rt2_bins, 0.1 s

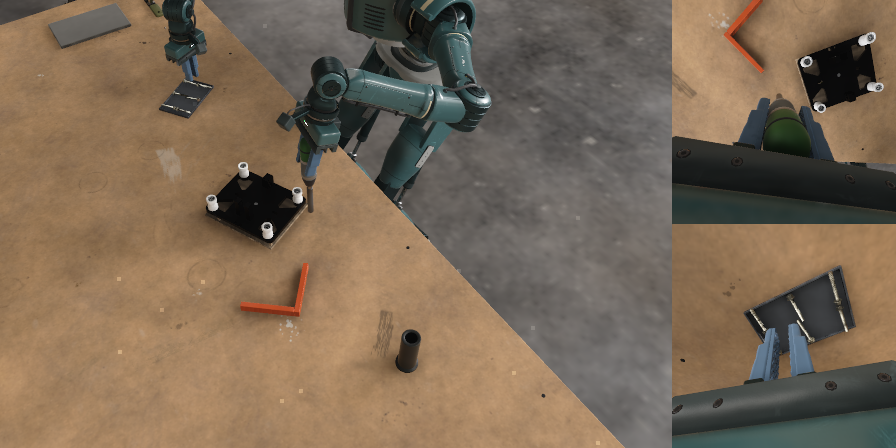R 513 -265 81, 0 0 -100, 93 37 -1, 13. L 525 375 285, 26 -3 -97, -13 -99 0, 33. Base. Camera 987 1182 1256, -34 -52 -78, -83 55 0

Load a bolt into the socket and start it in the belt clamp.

0 131 131 122 128 129 144 226 128 128 128 128 128 128 254 128 128 128
